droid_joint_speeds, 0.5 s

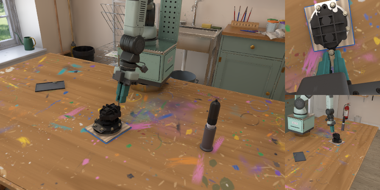R joints -25 40 -7 135 35 -9 0, 377 59 107, 28 -8 -96, -26 -97 0, 11. Camera 1057 463 545, -80 -37 -47, -43 90 3

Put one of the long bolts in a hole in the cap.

[0.01, 0.05, 0.08, 0.07, -0.01, -0.25, 0.06, 1.00]
